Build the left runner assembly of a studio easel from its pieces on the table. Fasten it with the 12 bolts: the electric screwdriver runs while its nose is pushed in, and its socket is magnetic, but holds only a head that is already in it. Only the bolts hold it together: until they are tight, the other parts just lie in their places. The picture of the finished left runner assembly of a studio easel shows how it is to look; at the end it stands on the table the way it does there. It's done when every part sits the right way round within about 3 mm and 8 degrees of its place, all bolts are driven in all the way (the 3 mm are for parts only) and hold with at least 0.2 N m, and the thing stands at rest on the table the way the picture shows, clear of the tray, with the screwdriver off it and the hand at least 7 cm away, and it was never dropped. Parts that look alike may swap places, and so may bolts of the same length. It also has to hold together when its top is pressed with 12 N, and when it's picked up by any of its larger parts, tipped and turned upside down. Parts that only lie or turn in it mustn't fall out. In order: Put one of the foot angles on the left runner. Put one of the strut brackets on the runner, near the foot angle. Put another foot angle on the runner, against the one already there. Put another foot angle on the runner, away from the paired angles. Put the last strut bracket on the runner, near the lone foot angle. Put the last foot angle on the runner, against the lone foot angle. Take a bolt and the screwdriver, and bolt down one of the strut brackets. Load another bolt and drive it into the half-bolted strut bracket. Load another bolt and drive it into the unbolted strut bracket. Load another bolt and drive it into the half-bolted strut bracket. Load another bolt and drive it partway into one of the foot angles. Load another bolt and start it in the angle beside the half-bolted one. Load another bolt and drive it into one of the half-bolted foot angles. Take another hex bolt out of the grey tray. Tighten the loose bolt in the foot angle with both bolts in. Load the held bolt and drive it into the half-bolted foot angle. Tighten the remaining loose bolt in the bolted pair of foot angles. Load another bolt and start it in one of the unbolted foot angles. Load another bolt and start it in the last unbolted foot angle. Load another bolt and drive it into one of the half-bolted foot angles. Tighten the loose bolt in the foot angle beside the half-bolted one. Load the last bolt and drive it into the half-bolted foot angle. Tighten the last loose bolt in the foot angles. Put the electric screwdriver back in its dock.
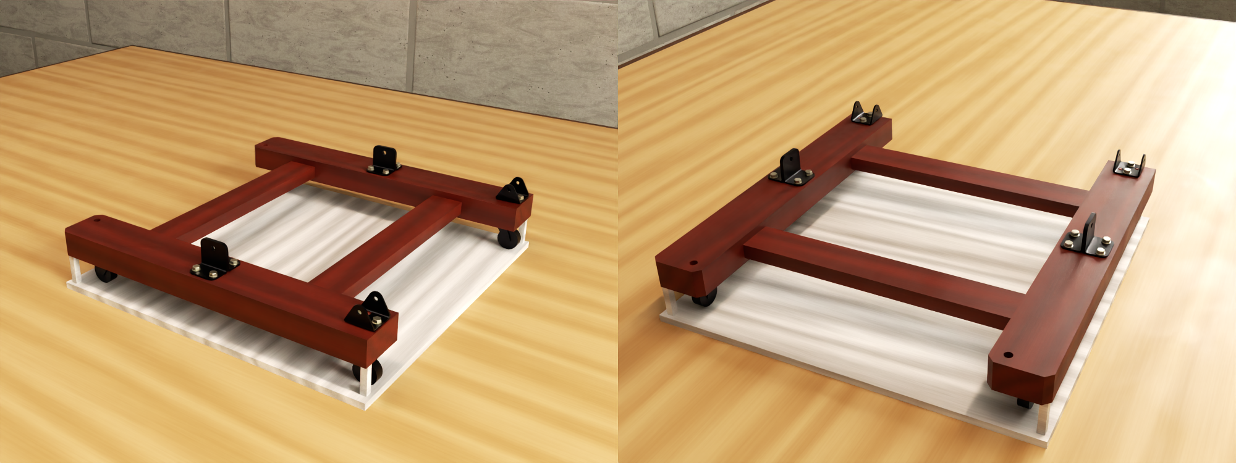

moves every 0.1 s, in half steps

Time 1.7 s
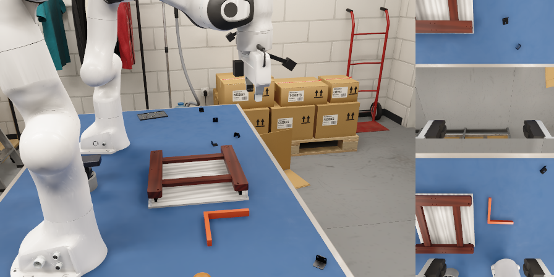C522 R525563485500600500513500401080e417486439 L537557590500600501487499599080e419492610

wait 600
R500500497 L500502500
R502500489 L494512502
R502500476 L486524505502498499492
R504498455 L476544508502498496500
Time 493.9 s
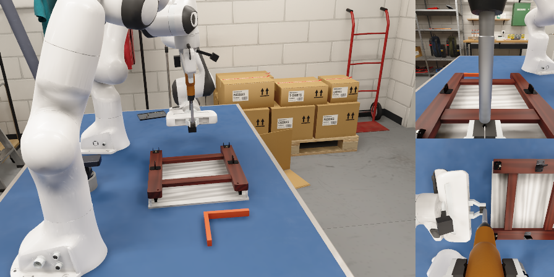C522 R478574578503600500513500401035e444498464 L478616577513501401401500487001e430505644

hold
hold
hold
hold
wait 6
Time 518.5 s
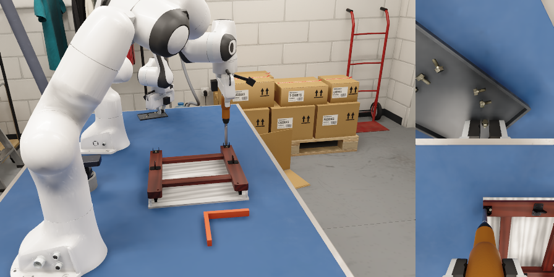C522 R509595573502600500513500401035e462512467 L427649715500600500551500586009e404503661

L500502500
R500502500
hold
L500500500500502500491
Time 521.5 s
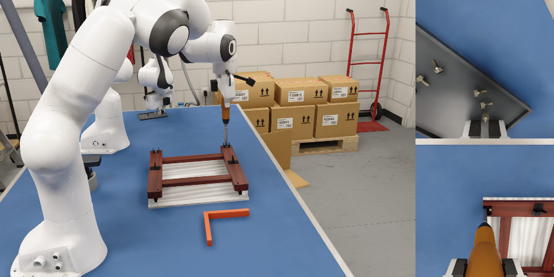C522 R509596573502600500513500401035e462512467 L427650715500600500552500586008e404503662

hold
L501502502
L500504503
hold
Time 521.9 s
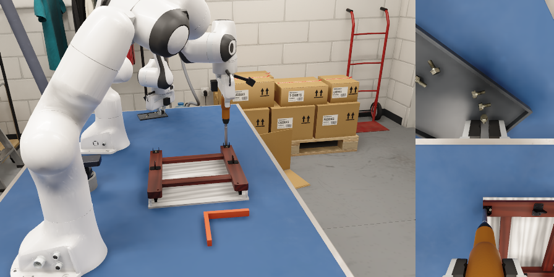C522 R509596573502600500513500401035e462512467 L427650715500600500552500586008e405504662

L500504500
hold
hold
hold
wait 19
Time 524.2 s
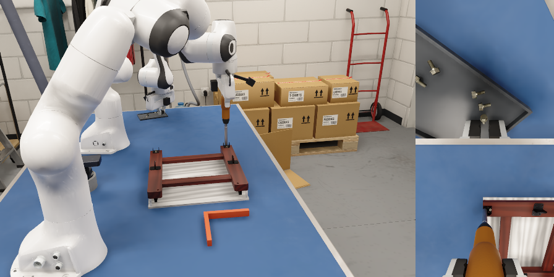C522 R509596573502600500513500401035e462512467 L427650715500600500552500586008e405504662

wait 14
R500504500 L499502498
R500508500 L499500498
hold
R500508500
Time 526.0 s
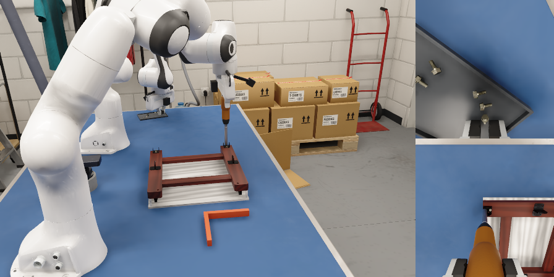C522 R509596573502600500513500401035e462512467 L427650715500600500552500586008e405504662

hold
R500506497 L500500500500500500492
R500506497
hold
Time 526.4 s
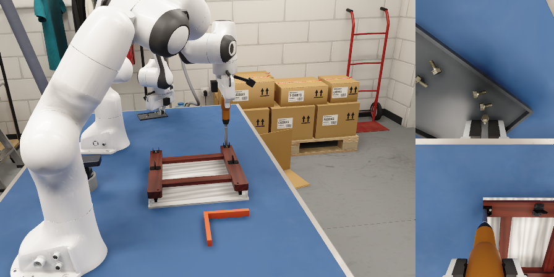C522 R509596573502600501513500401035e462512467 L427650715500600500552500586007e405504662

R500506500
hold
hold
hold
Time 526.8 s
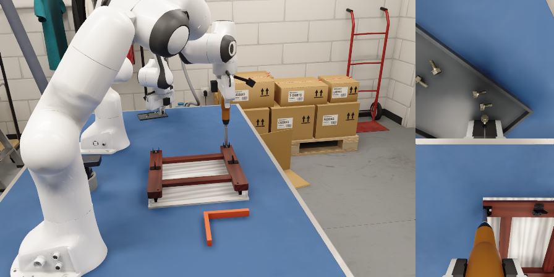C522 R509596573502600501513500401035e462512467 L427650715500600500552500586002e405504662

hold
L500498500
R500506500 L502492499
L504486495500498500500
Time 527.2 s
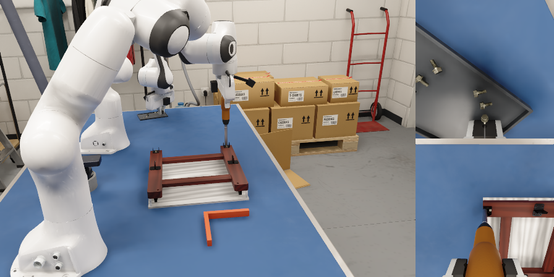C522 R509596573502600501513500401035e462512467 L427650715500600500552500586002e404503662

L513474483494492499500
L526464471490484500500
R500506500 L540462453484476499500
L552468436480468500500
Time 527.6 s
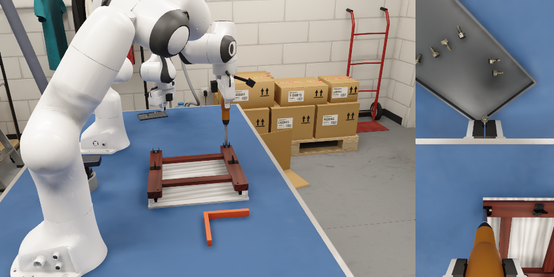C522 R509596573502600500513500401035e462512467 L432643709501600494542505591002e404498655

R500508500 L561472428477462502500
L563476424475460503500
L562480422474460505500
L563482424472462506500
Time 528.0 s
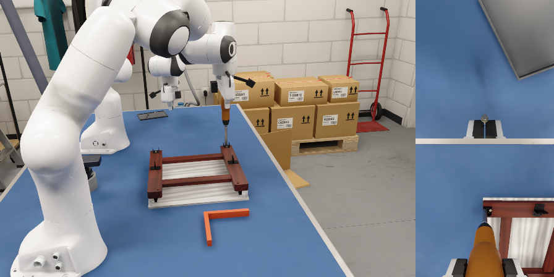C522 R509597573502600500513500401035e462512467 L444638693503597478513522597002e405495647

L566484424472462509500
L565484422472462509500
L566484421473462510500
R500506500 L566484421472464513500
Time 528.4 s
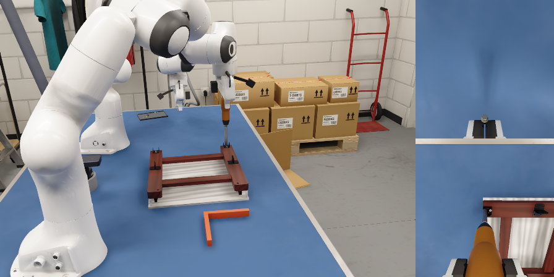C522 R509597573502600500513500401035e462512467 L458634676505592460483540590002e409494643

L566484421472464516500
L565482422472464516500e512504499
R500506500 L559482422472466516500
L554486418471466519500
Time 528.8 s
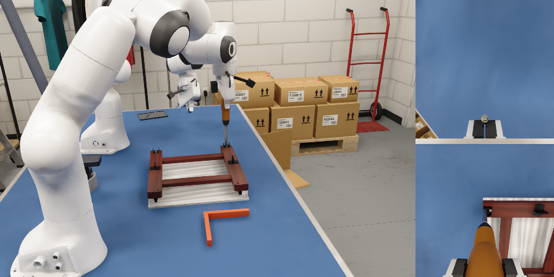C522 R509597573502600500513500401035e462512467 L471631660507583444456552573002e411494642

L547486413471468521500
L538484410471468521500
L529484404469470523500
L521484400469472525500
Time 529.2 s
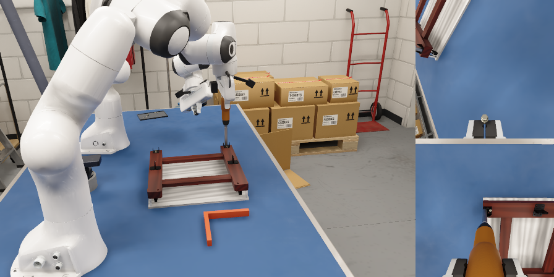C522 R509597573502600500513500401035e462512467 L479627640509571430432555548002e415495640

L514484400470472527500
L506482404471474529500
L497482402471476529500
L496482401470478530500
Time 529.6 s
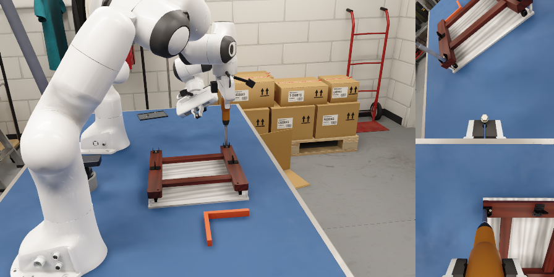C522 R509597573502600500513500401035e462512467 L481624622510559420416548525002e416494636

L495482399468478531500
L494482400469480533500
L492482399469482533500
L491482400469484533500e512504496
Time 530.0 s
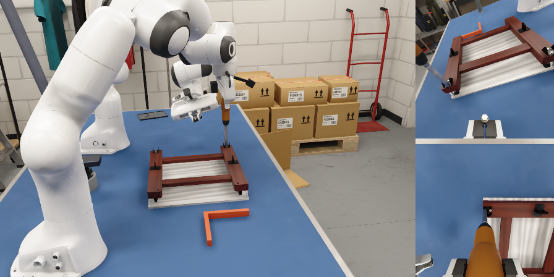C522 R509597573502600500513500401035e462512467 L480620598511541410403526500002e418494632

L493484406471486531500
L495486416474488529500
L498490437481492521500
L497494460486494515500
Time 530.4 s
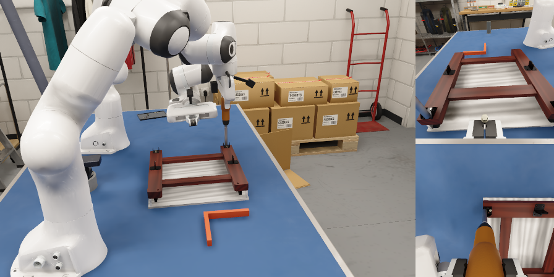C522 R509597573502600500513500401035e462512467 L478617580512527404401504489002e421495632

L499496481
hold
hold
hold
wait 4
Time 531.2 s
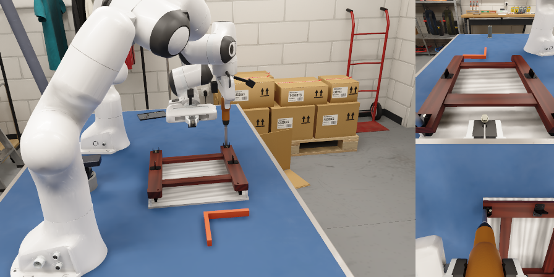C522 R509597573502600500513500401035e462512467 L478616578513525404401501487002e421495632

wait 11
R500504500
R500498500
R499490498
R499484498
R500474500
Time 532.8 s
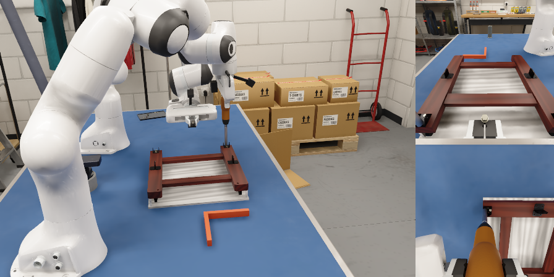C522 R509596573502600501513501401035e462511466 L478616578513525404401501487002e421495632

R501462502
R501464502e498494494
R498472501
R493474500
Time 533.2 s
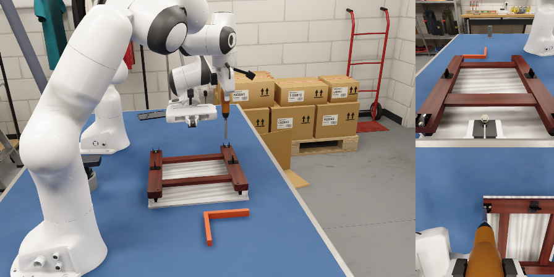C522 R509589573502600500513500401035e461510466 L478616578513525404401501487002e421495632

R482462503
R468448507
R452442508
R440440510
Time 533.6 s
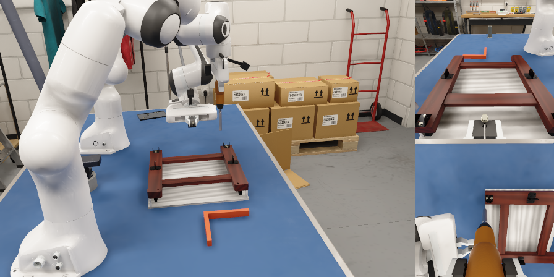C522 R503580574502600501513500401035e456506465 L478616578513524404401501487002e421495632

R433442510
R430446510
R430454510
R436462510499500498500
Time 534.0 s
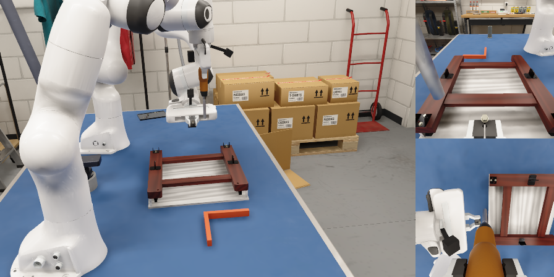C522 R490570576502600501513500401035e447500463 L478616578513524404401501487002e421495632

R444476509
R456490508
R474504505
R488508501
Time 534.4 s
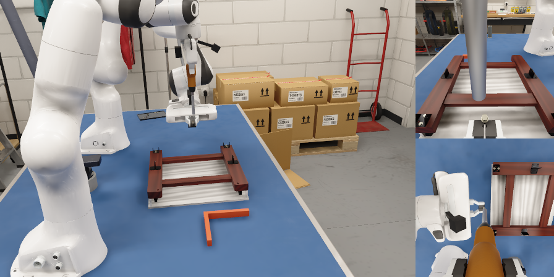C522 R479566578503600500513500401035e443498463 L478616578513525404401501487002e421495632

hold
hold
hold
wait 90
R500502500
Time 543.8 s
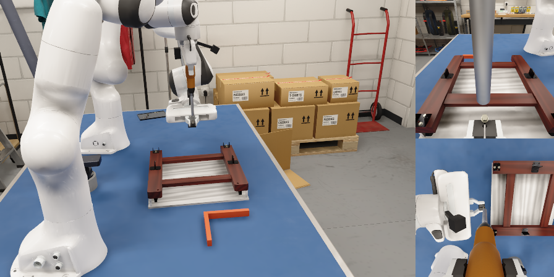C522 R478567578503600500513500401035e443498463 L478616578513525404401501487002e421495632

R499506498
R497512500e509502498
R497514500
R497514500
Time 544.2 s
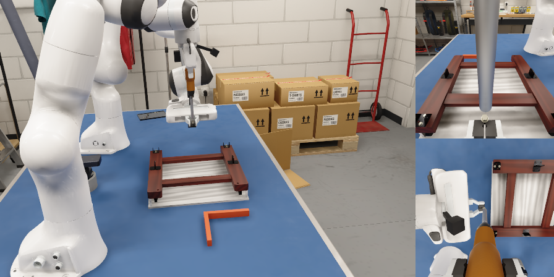C522 R478570578503600500513500401035e444498463 L478616578513525404401501487002e421495632

R498510501502500499500
R501508502
R500506500
R500506500
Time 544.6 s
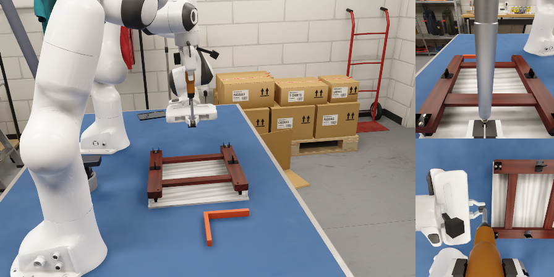C522 R477572578503600501513500401035e444498463 L478616578513525404401501487002e421495632

R498504501
R500502500
R500502500
R500504500
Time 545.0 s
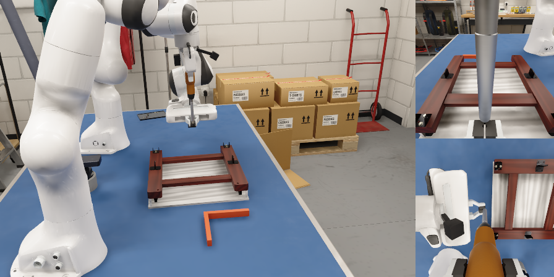C522 R478573578503600501513500401035e445498463 L478616578513525404401501487002e421495632

R500506500
R500506500
R500510500
R500510500
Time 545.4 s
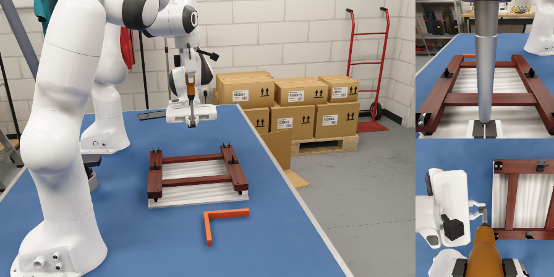C522 R478574578503600501513500401035e445498464 L478617578513525404401501487002e421495632

R500510500 L500498497498500501500
L500496497489500498500
R500508500 L500496497475500496500
L499496496468500497500
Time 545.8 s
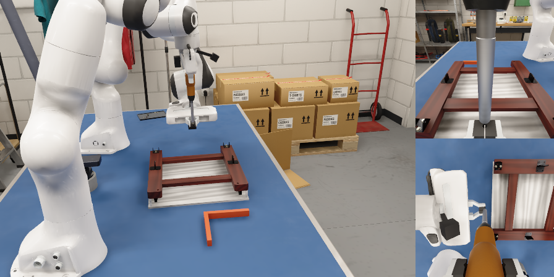C522 R478574578504600500513500401035e445499464 L478617577512514402401501487001e424498636

R500508500 L499496496468500497500
L500496497478500497500
L500498497489500498500
R500504500
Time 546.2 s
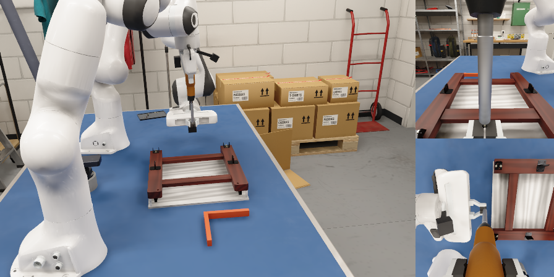C522 R478574578503600501513500401035e445499464 L478616577512500401401501488002e430505645

R498502501
hold
hold
hold
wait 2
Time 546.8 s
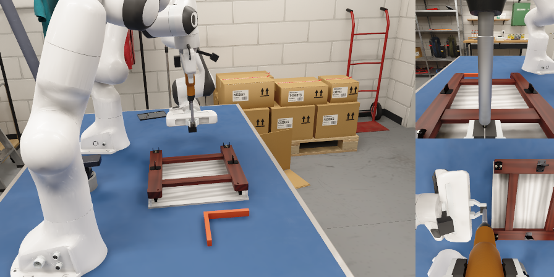C522 R477574578504600501513500401035e445499464 L478616577513501401401501487001e430505645

hold
hold
hold
hold
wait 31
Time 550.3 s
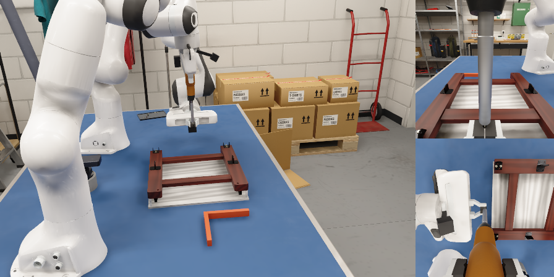C522 R478574578503600501513500401035e445499464 L478616577513501401401501487001e430505645

L500498500500500500514
L500498500500500500511
hold
hold
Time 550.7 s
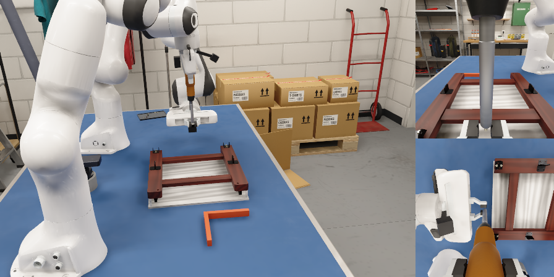C522 R477574578503600501513500401035e445499464 L478616577513501401401501487012e430505645

hold
R500498500
R500492500
R498486497 L499500506
R494480492 L497500517
R484480475 L497502537506500495500
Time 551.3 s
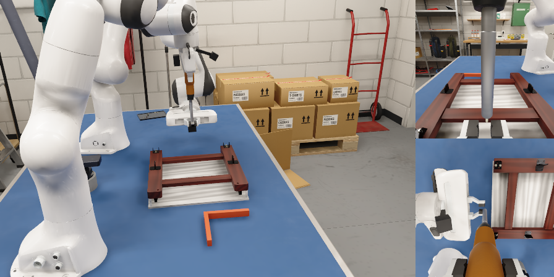C522 R477573578503600501513500401035e444498463 L478616578512500401401501488012e429505645

R474482455 L497506560514500489496
R461492437 L495508578521502482500
R451506424498500501500 L494510589528504477500
R449516418 L494512596531506475500
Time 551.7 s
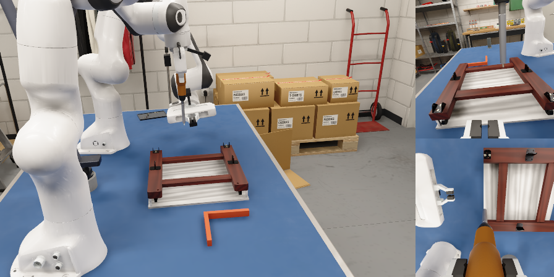C522 R469571565503600502513501401035e426490455 L477618594512513402402515490006e423500644

R451518417 L498514598533506473500
R453518416 L498514598534508472500
R450516415497500500500 L496514600535510474500
R447518415 L499514600534512475500e477492502
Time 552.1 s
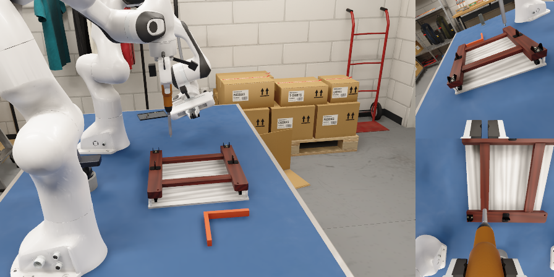C522 R458576547503600502513501401035e395489450 L476621615512534407407536501006e418497642

R445520419 L501514599534514475500
R450524425 L499514600534516475500
R454528432 L495514601535516477500
R464534447 L489514600533516478500
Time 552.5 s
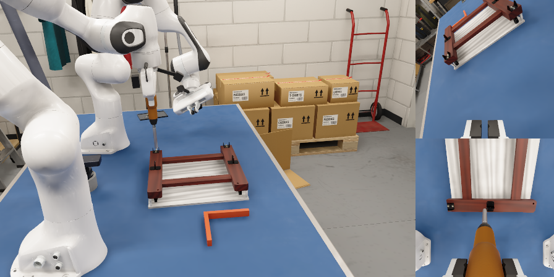C522 R449580533503600501513501401035e377493439 L476623634510551415415548518006e414496644

R477536465 L485514601533520478500
R489534481 L474514599535520479500
R495528494498500501500 L461514591536522481500
R497522500 L447514586534522482500
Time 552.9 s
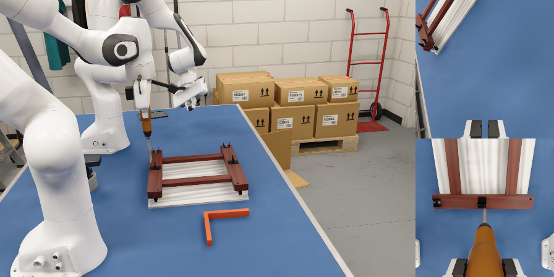C522 R445588526503600500513500401035e376494437 L470626657509571430429554546006e411495644

R500516500 L437514579533524483500
R502508499 L429516572534526485500
L427516569532526486500
L424516566532528489500
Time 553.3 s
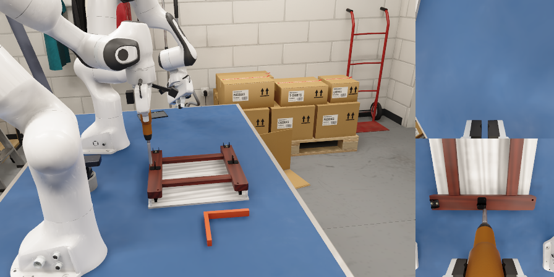C522 R445591526502600500513500401035e377493438 L458629672507583444444550567006e406493642

L423516564533528491500
L422516563533530491500
L422514563531530492500
L420512564532530493500
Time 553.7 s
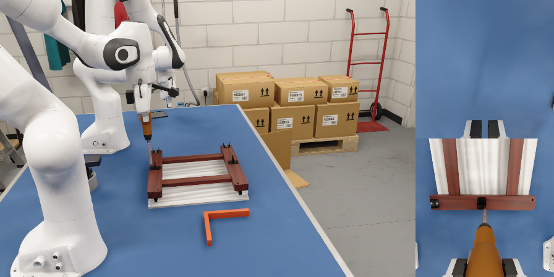C522 R445591526502600500513500401035e377493438 L442632686505593463465536586006e402492641

L420512564532532496500
L420512564532532499500
L422516563532532499500
L427518559528528501500
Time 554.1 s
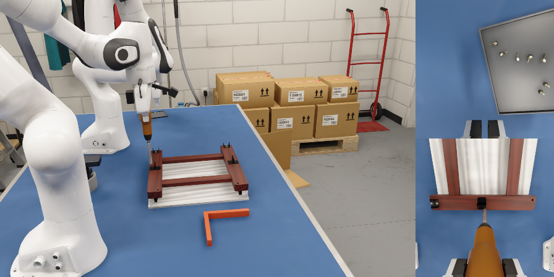C522 R445591526502600500513500401035e377493438 L425634700502599484488516598006e399492643

L437520549524524502500
L456520535517516503500e488512531
L475518521510510500500
L490512510506504501500
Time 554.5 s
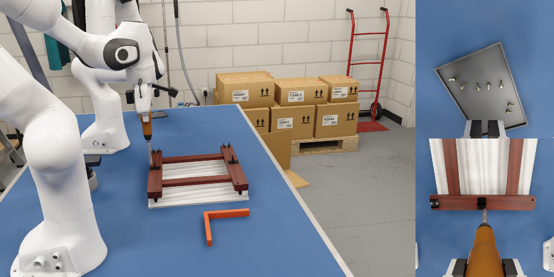C522 R445591526502600500513500401035e377493438 L414638709500600499503501600006e396494649

L495504504
hold
hold
hold
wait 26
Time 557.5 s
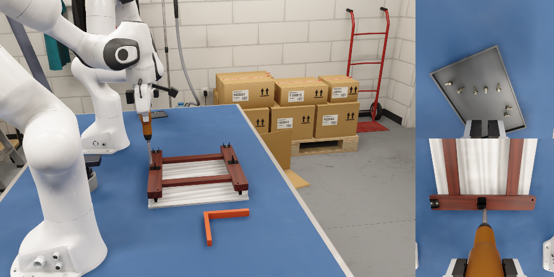C522 R445591526502600500513500401035e377493438 L413639710500600500504500600006e396495650

hold
hold
hold
hold
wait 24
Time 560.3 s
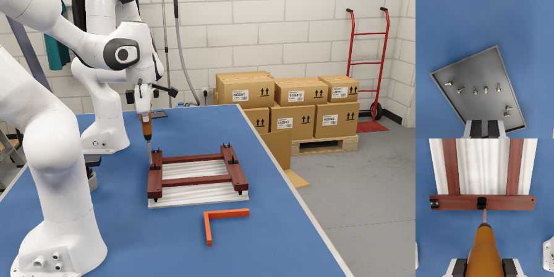C522 R445591526502600500513500401035e377493438 L413639710500600500504500600006e396495650

hold
hold
hold
hold
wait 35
